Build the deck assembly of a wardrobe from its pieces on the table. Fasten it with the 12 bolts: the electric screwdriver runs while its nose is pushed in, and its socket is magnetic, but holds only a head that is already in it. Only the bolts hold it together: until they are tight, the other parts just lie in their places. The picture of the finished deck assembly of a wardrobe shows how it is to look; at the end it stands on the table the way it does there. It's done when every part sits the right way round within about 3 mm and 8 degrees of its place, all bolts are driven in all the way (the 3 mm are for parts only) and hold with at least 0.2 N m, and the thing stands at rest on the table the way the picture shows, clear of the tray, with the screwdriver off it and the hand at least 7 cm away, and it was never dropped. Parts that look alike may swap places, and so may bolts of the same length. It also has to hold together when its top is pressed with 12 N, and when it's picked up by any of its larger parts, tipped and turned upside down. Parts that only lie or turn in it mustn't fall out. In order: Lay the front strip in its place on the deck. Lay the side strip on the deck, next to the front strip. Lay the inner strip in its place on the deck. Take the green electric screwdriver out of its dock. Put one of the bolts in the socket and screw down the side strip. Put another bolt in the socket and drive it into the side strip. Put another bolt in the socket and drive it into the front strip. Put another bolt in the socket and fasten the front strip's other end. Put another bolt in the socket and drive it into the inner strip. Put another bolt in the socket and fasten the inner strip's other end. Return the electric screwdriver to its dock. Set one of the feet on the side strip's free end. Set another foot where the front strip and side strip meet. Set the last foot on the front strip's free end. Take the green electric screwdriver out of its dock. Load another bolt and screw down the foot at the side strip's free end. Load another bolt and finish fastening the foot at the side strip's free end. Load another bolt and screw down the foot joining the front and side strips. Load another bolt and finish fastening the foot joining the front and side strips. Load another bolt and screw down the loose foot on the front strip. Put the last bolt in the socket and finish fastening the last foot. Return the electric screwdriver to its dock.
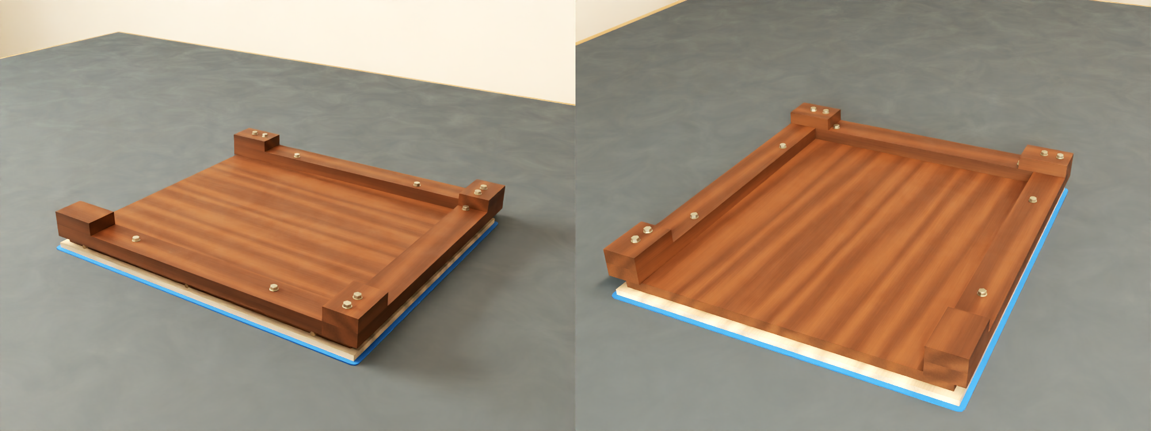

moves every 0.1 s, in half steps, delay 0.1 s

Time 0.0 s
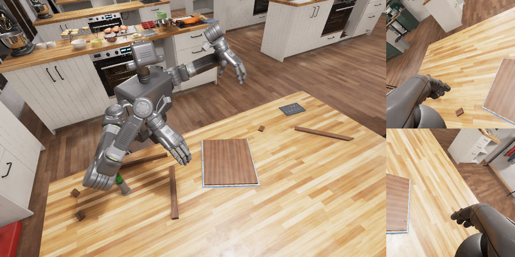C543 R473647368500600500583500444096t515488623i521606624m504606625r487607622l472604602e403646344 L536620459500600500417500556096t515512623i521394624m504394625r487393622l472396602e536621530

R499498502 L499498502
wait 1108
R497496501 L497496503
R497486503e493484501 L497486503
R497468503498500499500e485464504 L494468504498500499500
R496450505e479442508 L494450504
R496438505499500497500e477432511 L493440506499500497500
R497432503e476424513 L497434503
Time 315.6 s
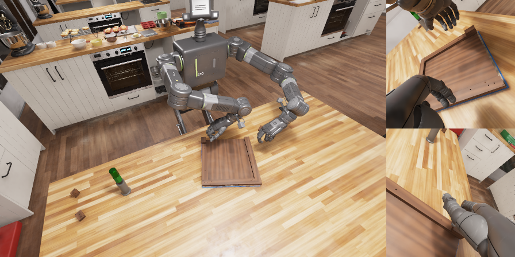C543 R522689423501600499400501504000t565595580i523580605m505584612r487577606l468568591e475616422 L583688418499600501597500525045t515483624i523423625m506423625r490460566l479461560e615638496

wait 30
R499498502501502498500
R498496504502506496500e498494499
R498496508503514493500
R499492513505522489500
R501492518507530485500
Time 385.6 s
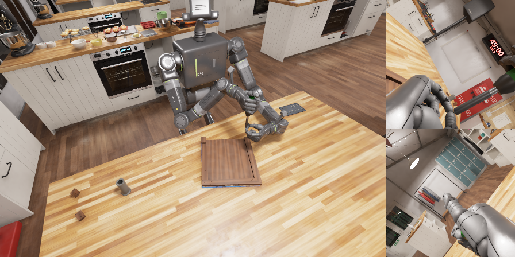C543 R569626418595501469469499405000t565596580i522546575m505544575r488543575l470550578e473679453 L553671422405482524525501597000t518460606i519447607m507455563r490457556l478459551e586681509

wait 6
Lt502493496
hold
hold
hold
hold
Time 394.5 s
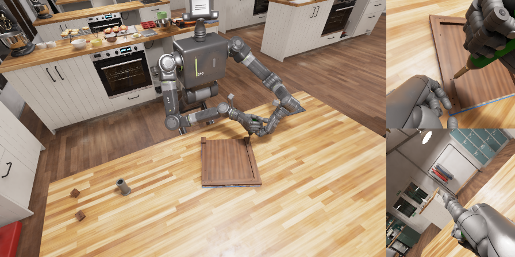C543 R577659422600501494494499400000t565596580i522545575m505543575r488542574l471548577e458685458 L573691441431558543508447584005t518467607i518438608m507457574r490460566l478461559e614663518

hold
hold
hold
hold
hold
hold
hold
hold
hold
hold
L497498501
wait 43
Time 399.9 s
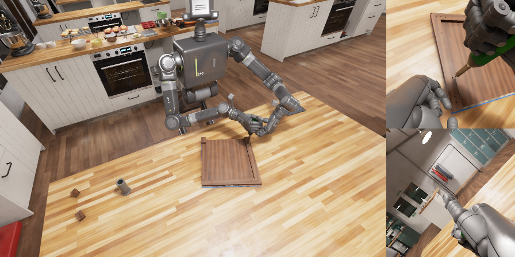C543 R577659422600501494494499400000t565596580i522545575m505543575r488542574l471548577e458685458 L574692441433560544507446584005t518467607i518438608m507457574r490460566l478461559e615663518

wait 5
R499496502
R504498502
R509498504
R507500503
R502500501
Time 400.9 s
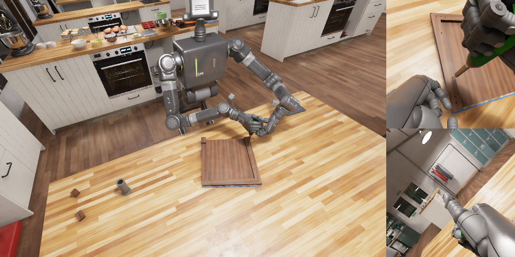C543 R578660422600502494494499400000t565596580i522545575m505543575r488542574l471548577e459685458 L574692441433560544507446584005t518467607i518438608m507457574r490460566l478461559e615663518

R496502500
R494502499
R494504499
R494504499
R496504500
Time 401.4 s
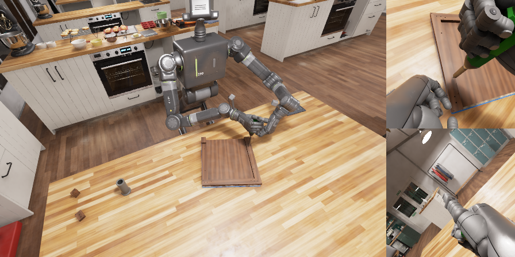C543 R578661422600501494494499400000t565596580i522545575m505543575r488542574l471548577e459685459 L574692441433560544507446584005t518467607i518438608m507457574r490460566l478461559e615663518

R496504500
R496504500
R497506501
R499506502
R499508502
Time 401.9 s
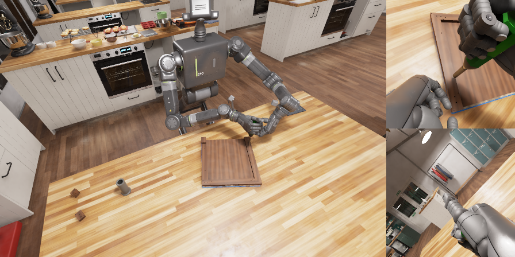C543 R578662422600501494494499400000t565596580i522545575m505543575r488542574l471548577e458686459 L574692441433560544507446584005t518467607i518438608m507457574r490460566l478461559e615663518

R497508501
R497508501
R497508501
R497508501
R497508501
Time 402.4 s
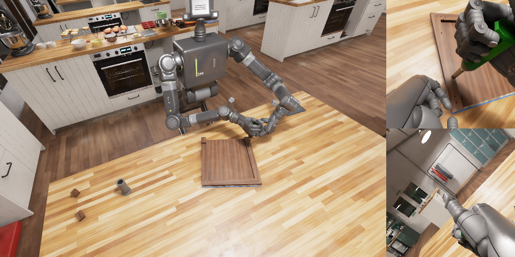C543 R578665422600501494494499400000t565596580i522545575m505543575r488542574l471548577e458687461 L574692441433560544507446584005t518467607i518438608m507457574r490460566l478461559e615663518

R497496501
hold
Ri500500497
hold
hold
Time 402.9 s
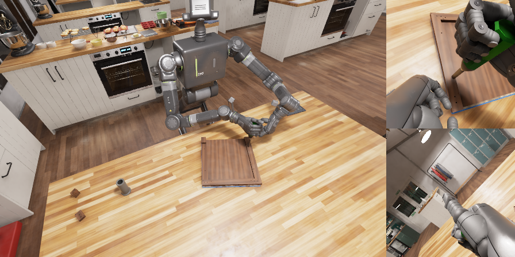C543 R578665422600502494494499400000t565595580i522545575m505543575r488542574l471548577e458687460 L574692441433560544507446584005t518467607i518438608m507457574r490460566l478461559e615663518

hold
hold
hold
Rr500500497
hold
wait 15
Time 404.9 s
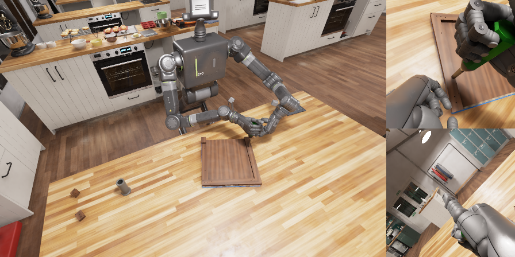C543 R578665422600501494494499400000t565595580i522545575m505543574r488541574l471548577e458687461 L574692441433560544507446584005t518467607i518438608m507457574r490460566l478461559e615663518

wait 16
R497498501 L501498503
R497500501 L508500510496504498500t500497499i500503499m500500499r500500499
R497504501 L520502523491510496500t500495497i501505498m500500497r500500497l501499498
L537504539483518494500t500493496i501506497l501499497
R499506502 L552506555477522492500t500494497i501505498m500500497r500500497
R497508501l500499499 L566508563474526490500t499503502i499497502m500500502r500500502l500500502
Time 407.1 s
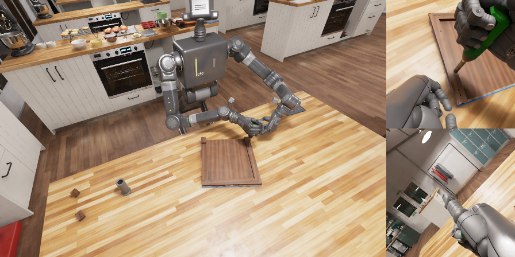C543 R578665422600502494494499400000t565595580i522545575m505543574r488541574l471548577e458687461 L579693446438565544513453587000t518462604i519443605m507457571r490460564l479460557e617663522

R497508501 L567508566473528492500r500500502l500500502
L568508568471530491500
R496506498 L569510571472532489500m499499502r500500501l500500501
R496506498 L569508571472530489500
L567510570472530489500
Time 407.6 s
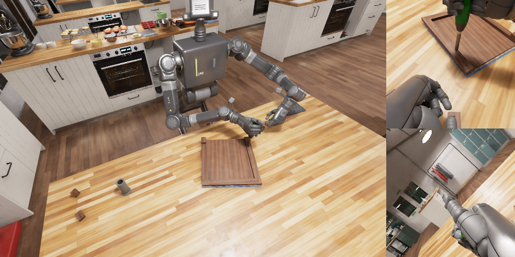C543 R578665422600502494494498400000t565595580i522545575m505543574r488541574l471547577e458687461 L596696463454579540531472591003t517466606i518440608m506456574r490460566l479461559e623660539

L569510571471530491500
R496508500 L567510570471530491500
L569510571474530490500
L571512575472530489500
R496506498i500500496 L570510574472530489500
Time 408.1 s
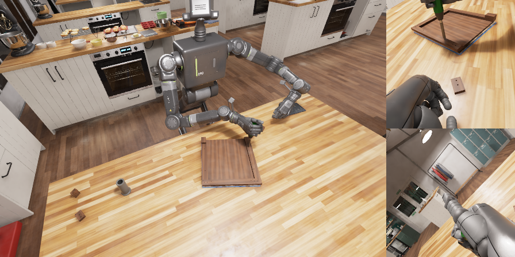C543 R578666422600502494494498400000t565595580i522545575m505543574r488541574l471547577e458687461 L614699479469591529551490585003t517466606i518439608m506456574r490460566l479461559e627654557

L570510574472530489500
L567510570472530489500
Rm500500496 L569512571472530489500
L569512569472532489500e502464538
R496508498 L571512570474532490500
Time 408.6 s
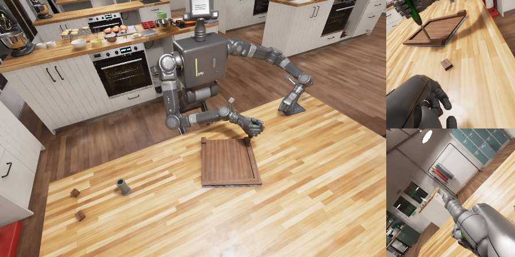C543 R578666422600502494494498400000t565595580i522545575m505543574r488541574l471547577e458687461 L631703496483598512570504571003t517466606i518439608m506456574r490460566l479461559e627645572

Rr500500497 L570510567474530490500
L564510562476526491500
L549506547481520493500
R497508497 L532504530487514494500
L514500513495508497500
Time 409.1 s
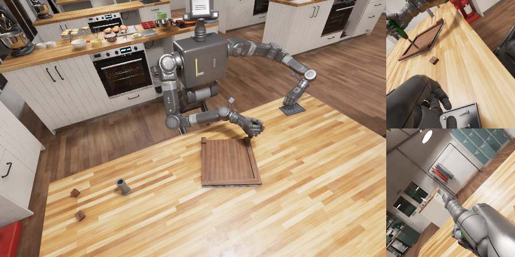C543 R578666422600502494494498400000t565595580i522545575m505543574r489541574l471547577e458687461 L647705509490599495584511554003t517466606i518439608m506456574r490460566l479461559e627640577

L505500504
hold
R496508498 L498498499
hold
hold
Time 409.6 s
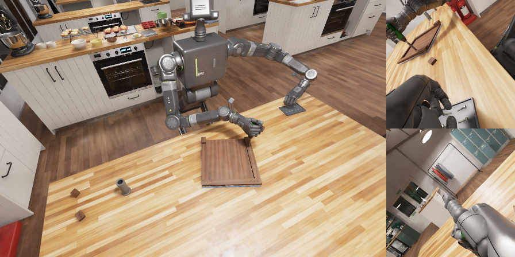C543 R578666422600502494494498400000t565595580i522545575m505543574r489541574l471547577e458687461 L648706511491599494585511551003t517466606i518439608m506456574r490460566l479461559e627640577

hold
R498508499
hold
hold
R497508497
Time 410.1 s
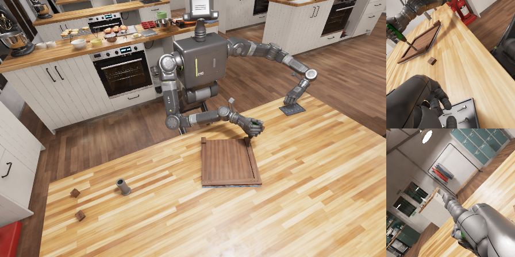C543 R578666422600502494494498400000t565595580i522545575m505543574r489541574l471547577e458687461 L648706511491599494585511552003t517466606i518439608m506456574r490460566l479461559e627640577

hold
R497510497
hold
hold
R496508498
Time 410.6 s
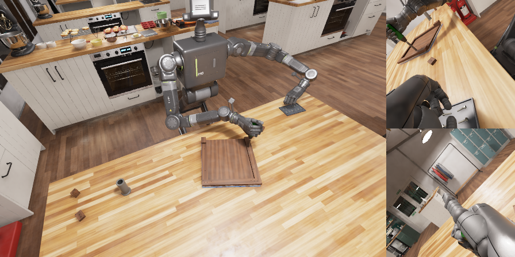C543 R578666422600502494494498400000t566595580i522545575m505543574r489541574l471547577e458687461 L648706511491599494585511552003t517466606i518439608m506456574r490460566l479461559e627640577

hold
hold
hold
hold
hold
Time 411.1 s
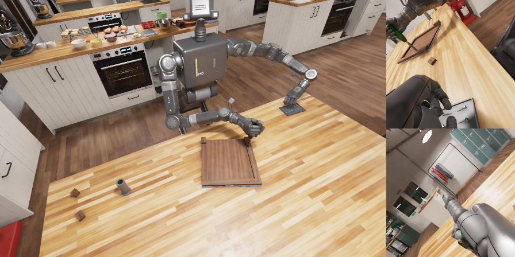C543 R578666422600502494494498400000t566595580i522545575m505543574r489541574l471547577e458687461 L648706511491599494585511552003t517466606i518439608m506456574r490460566l479461559e627640577

hold
R498510499
hold
hold
R497508497
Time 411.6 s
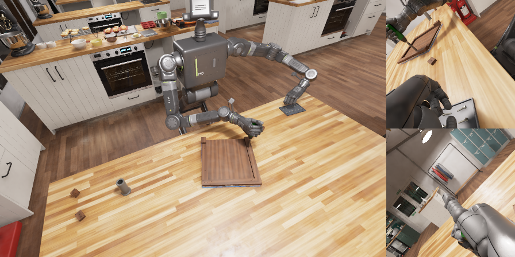C543 R578667422600502494494498400000t566595580i522545575m505543574r489541574l471547577e458687461 L648706511491599494585511552003t517466606i518439608m506456574r490460566l479461559e627640577

hold
R495510496
Rr500500497
hold
hold
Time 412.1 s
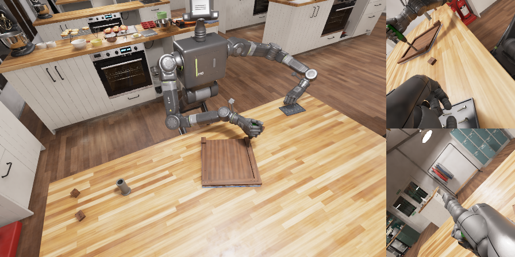C543 R578667422600502494494498400000t566595580i522545575m505543574r489541574l471547577e458687461 L648706511491599494585511552003t517466606i518439608m506456574r490460566l479461559e627640577

hold
hold
R498508499
hold
R496510498
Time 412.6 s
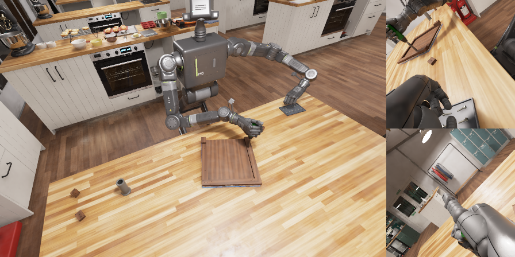C543 R578667422600502494494498400000t566595580i522545575m505543574r489541574l471547577e458687461 L648706511491599494585511552003t517466606i518439608m506456574r490460566l479461559e627640577

hold
hold
hold
hold
R497508497i501500496m500501496r500500497
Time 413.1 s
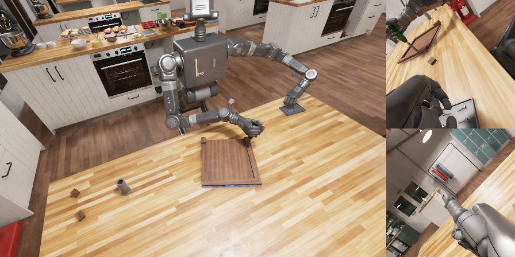C543 R578667422600502495495498400000t566595580i522544574m505542574r489541573l471547577e457687461 L648706511491599494585511552003t517466606i518439608m506456574r490460566l479461559e627640577

hold
hold
Ri500500496
hold
hold
hold
R496510498
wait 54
R498508499
L499502497
R499504497 L497508497500502500500
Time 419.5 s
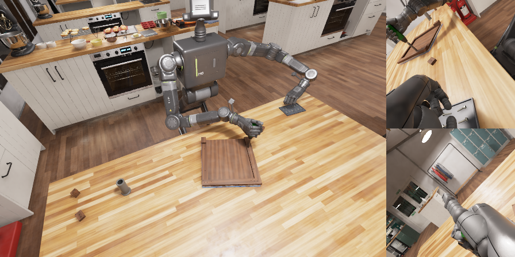C543 R578667422600502494494498400000t566595580i522544574m505542574r489540573l471547577e458687461 L648706511491599494585511552003t517466606i518439608m506456574r490460566l479461559e627640577

R499498497 L496522494498504499500
R496490498 L498536495
R496484500 L499540497501504498500
R498480499 L498534499
R497480501 L498522499
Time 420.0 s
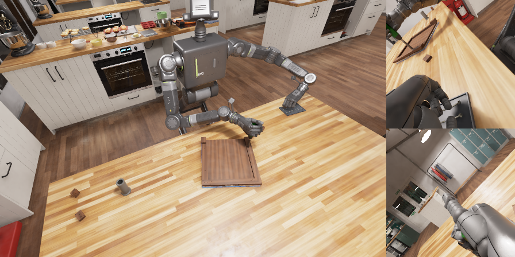C543 R578666422600502494494499400000t566595580i522544574m505542574r489540573l471547577e458687461 L648713510491599494586511549003t517466606i518439608m506456574r490460566l479461559e626645575

R497490501l500499499 L497514501
L500506500
hold
Rl500499499
hold
hold
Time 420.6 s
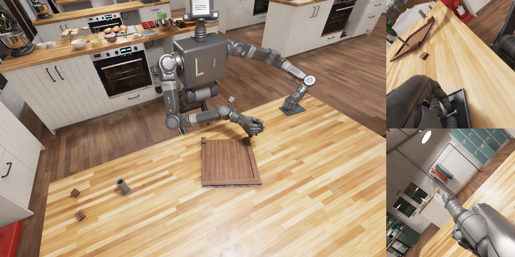C543 R578664422600501494494499400000t566595580i522543574m505542574r489540573l471546576e458687460 L648716510491599494587510549003t517466606i518439608m506456574r490460566l479461559e626648574

Rl500499498
hold
L497498501
L497500501
L498502499
L498504499
L498504499t501501500
L496504500t500499501i500501500
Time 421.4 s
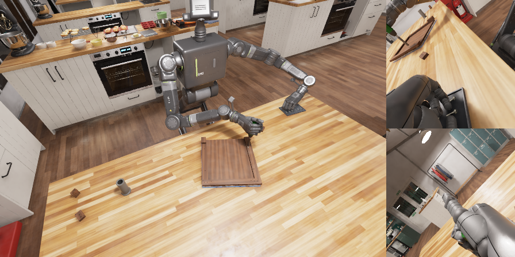C543 R578664422600501494494499400000t566595580i522543574m505542574r489540573l471545576e458687460 L648716510491599494587510549003t517465605i518439608m506456574r490460566l479461559e626648573

Lt500499500i500502499
L496502500t501496499i501504498m500500498r500499498l500500499
Lt501494498i501506497m500500497r500500497l500500497
Li501506497m500500497l501500497
L498498499m500500497r500500497
Lt500498499m500500497r500500497l501499498
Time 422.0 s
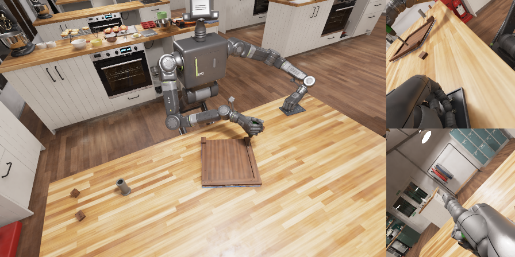C543 R578664422600501494494499400000t566595580i522543574m505542574r489540573l471545576e458687460 L648717510491599494587510549000t518460604i519445605m506456571r490460563l479461557e625648573

Lt500498500i500502500m500500497r500500497l500500498
Lt500497500i500503500m500500497r500500497l500500498
Lt500497499m500500497r500500497l500500498
Lt500497499m500500497l500500498
Lt500502501i500499501m500500497r500499497l500499498
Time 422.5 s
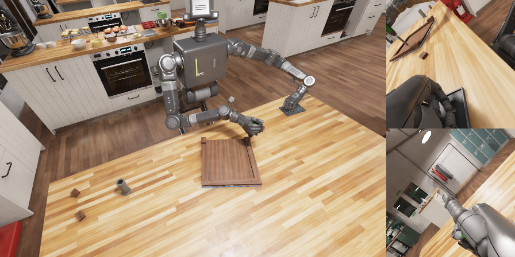C543 R578664422600501494494499400000t566595580i522543574m505542574r489540573l471545576e458687460 L648716510491599494587510549000t518459604i519446606m506456567r491460559l479460554e625648573

Lt500500501i500500501m500499500r499498500l500499500
L497500501t500498499i500502499m500500501
L497502501t500499500i500502499m500500502r499499502
Lt500498500i500503499r500500501l500500501
L498502499t500498500
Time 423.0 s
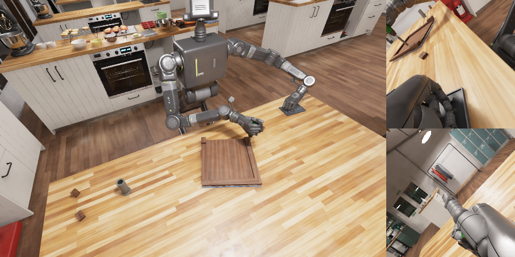C543 R578664422600501494494499400000t566595580i522543574m505542574r489540573l471545576e458687460 L648717510491599494587510549000t518459604i519445607m506456566r490458559l479459553e625648573

Lt501497499i501504499r500500499
Lt501496499i501504498m500499499l500500499
Lt501495498i501505498m500499498r500499498l500499498
Lr500499498
Lt500496498m500500498l500499498
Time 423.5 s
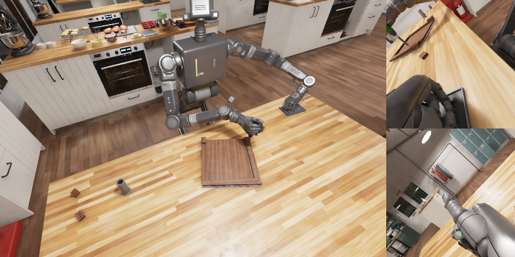C543 R578664422600501494494499400000t566595580i522543574m505542574r489540573l471545576e458687460 L648716510491599494587511549000t518459605i519446607m506455565r490458558l478459553e625648573

Lt500499500i500502499l501500500
Lm500500501r500500501l501501501
Lm500501503r500501502l501501502
Lr500501502
hold
Lm500500501r500500501l500501501e484534497
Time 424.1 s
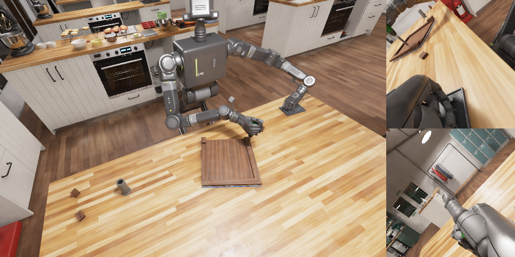C543 R578664422600501494494499400000t566595580i522543574m505542574r489540573l471545576e458687460 L648716510491599494587511549000t518459605i519446607m506456566r490458559l479459553e625648573

hold
Lt500498499
L498498499t500497499i500503499
L498488499i501504498m500499499r500499499l500499499
L498474499t501496499m500499498r500499498
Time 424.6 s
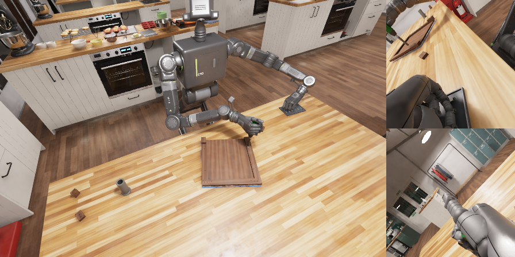C543 R578664422600501494494499400000t566595580i522543574m505542574r489540573l471545576e458687460 L648716510491599494586510549000t518459605i519445607m506456567r490459560l478460554e624652573

L500462500t501495498i501505497l500499498
L497462501i501506497m500500498r500499498
L497472501m500500498l500499498
Lr500499498
L498494499
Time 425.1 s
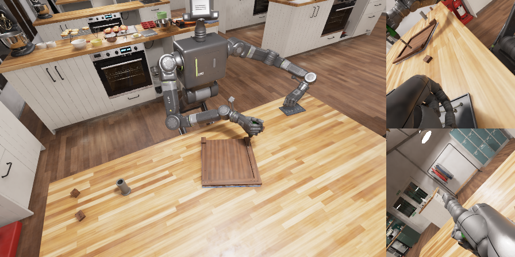C543 R578664422600501494494499400000t566595580i522543574m505542574r489540573l471545576e458687460 L648710510491599494587510549000t518459605i519446607m506456564r490457557l478459552e625649575

hold
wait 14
Li501505497
hold
hold
hold
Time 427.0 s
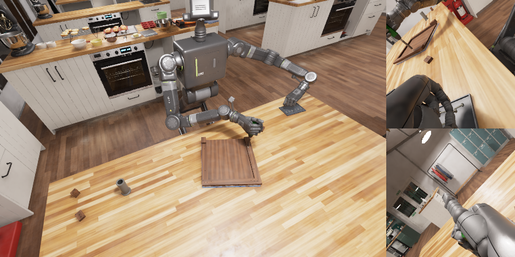C543 R578664422600501494494499400000t566595580i522543574m505542574r489540573l471545576e458687460 L648710510491599494587510549000t518459605i519446607m506455563r490457556l478458551e625649575

hold
hold
hold
hold
hold
hold
hold
hold
hold
hold
hold
hold
hold
hold
hold
hold
Lt501494497
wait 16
R498496499 L498496499
R497490501 L495488496502500501500
R497480501 L488482488503498503500
R495468497500502500500 L476476476507496510500
R489454491500506500500 L464472464509494513500
R482440487499510502500 L450468451513492519500
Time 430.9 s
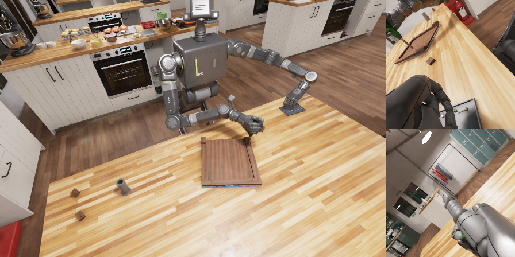C543 R578661422600501494494499400000t566595580i522543574m505542574r489540573l471545576e458686459 L646707508489599496586512550000t518458605i519446607m506455563r490457556l478458551e625649574

R477426483499512502500 L438466439515490525500
R472418479499516502500 L428470427520488529500
R467412472500520500500r500500497 L422474420521488532500
R461408469500524500500 L421476418521486532500
R457406465500528500500 L422476420521486532500
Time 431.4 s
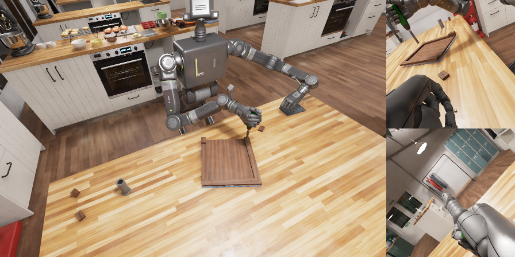C543 R573644417598502482482498402000t566595580i522543574m505542574r489540573l471545576e461682453 L631700493469595508578521559000t518458605i519446607m506455563r490457556l478458551e625655564

R454404466500528500500 L421476422521486532500
R454404466500528500500 L421478424521488532500
R454404466500528500500 L421478424521488532500e485528441
R455408468500526500500 L421478427521486532500
R455414468500526500500 L421474427521486532500
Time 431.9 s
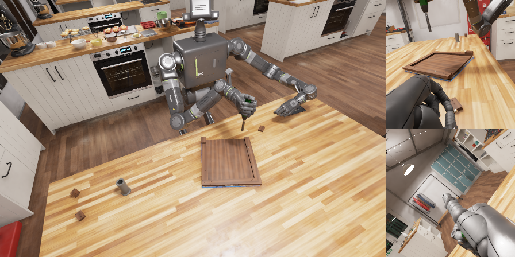C543 R562622408592501461461499408000t566595580i522543574m505542574r489540573l471545576e469675447 L611695475444580520565528571000t518458605i519446607m506455563r490457556l478458551e622663548

R460422473500524500500 L421474428521486532500
R465430475500520500500 L419474428521486532500
R473444481501516503500 L419478428521486532500
R482460487502512501500 L418476425521486532500
R487476494500508500500 L416476424521486532500
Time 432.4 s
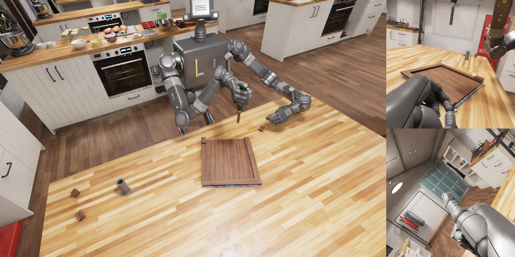C543 R553605401584501445445499416000t566595580i522543574m505542574r489540573l471545576e477666441 L592689457423559525549528583000t518458605i519446607m506455563r490457556l478458551e616670535

R492488498 L416478424521486532500
L416480424521486532500
L418480425522486530500e458516452
L417480427522486530500
L421478428521486532500
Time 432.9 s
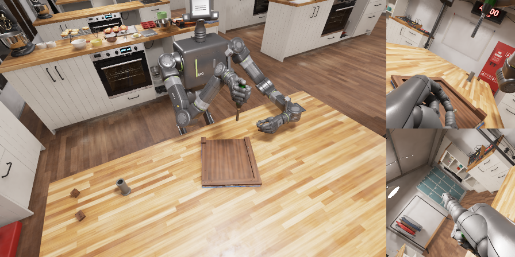C543 R552602400582501442442499418000t566595580i522543574m505542574r489540573l471545576e479664440 L572683439408532524532523592000t518458605i519446607m506455563r490457556l478458551e605676523

R497498501 L420480430521486532500
L419478432521486532500
L418478434522486530500
L420478435520486529500
L425480437518488528500
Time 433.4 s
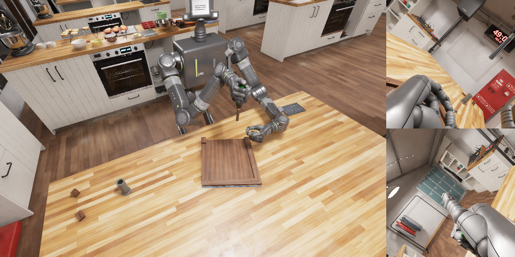C543 R552602399582501442442499418000t566595580i522543574m505542574r489540573l471545576e479664440 L553677422402503517518513598000t518458605i519446607m506455563r490457556l478458551e593680513

L437482445515490525500e457504469
L451484458513492519500
L464488473509494513500
L474490484506496507500
L487494494503496503500
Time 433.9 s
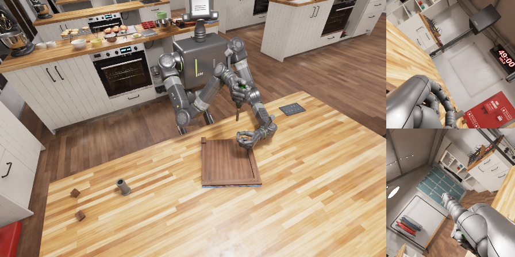C543 R552602399582501442442499418000t566595580i522543574m505542574r489540573l471545576e479664440 L539673409402483510509503600000t518458605i519446607m506455563r490457556l478458551e583681506

hold
hold
hold
hold
hold
L499498502
hold
hold
hold
L499498502
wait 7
Lt502494496
hold
